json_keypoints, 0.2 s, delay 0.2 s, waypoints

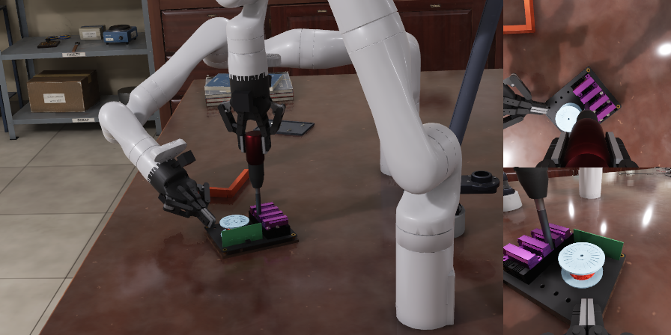R 481 -2 797, -69 51 -52, 60 80 0, 0. L 365 16 968, -1 -5 -100, -97 24 0, 37. Camera 175 1571 1524, 12 -92 -36, -99 -10 -7
{"right": {"points": [563.3, -64.1, 858.7, 475.1, -10.5, 796.7, 487.1, 5.6, 796.8]}, "left": {"points": [365.9, 22.6, 1087.5, 337.2, 23.0, 967.6, 392.7, 9.2, 967.9]}}

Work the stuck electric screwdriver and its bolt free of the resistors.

{"right": {"points": [562.5, -65.6, 845.6, 475.0, -12.4, 782.4, 487.0, 3.6, 782.4]}, "left": {"points": [363.3, 24.9, 1088.5, 337.4, 23.7, 968.9, 383.7, 12.1, 968.5]}}
